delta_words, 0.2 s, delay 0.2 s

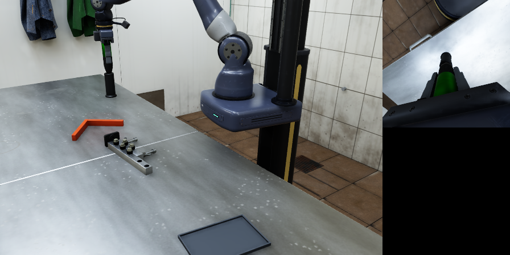R -341 301 1425, 0 100 0, 34 0 -94, 37. Base. Camera 1218, 0 39 92, 100 0 0

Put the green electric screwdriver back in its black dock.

R down 8 away 1 close 36 B500500500
